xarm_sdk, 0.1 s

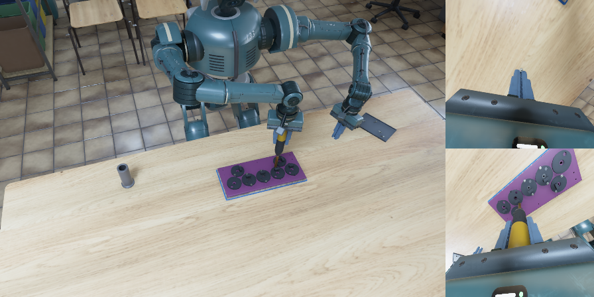R 422 75 177, 0 1 -100, -42 -91 -1, 30. L 374 355 59, 8 -21 -97, -95 -30 -2, 2. Base. Camera 1074 -352 1031, -61 20 -77, 31 95 1
right.set_servo_cartesian([421.9, 75.4, 177.4, -179.7, 0.4, -24.7])
right.set_gripper_position(229)
left.set_servo_cartesian([374.4, 355.0, 58.9, -179.0, -13.0, -72.6])
left.set_gripper_position(12)
base.move(0.0, 0.0, 0.0)

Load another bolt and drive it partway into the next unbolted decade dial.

right.set_servo_cartesian([422.0, 75.1, 173.1, -179.5, 0.5, -24.8])
right.set_gripper_position(0)
left.set_servo_cartesian([387.5, 313.7, 63.0, -179.6, -19.7, -71.2])
left.set_gripper_position(0)
base.move(0.1, 0.0, 0.0)
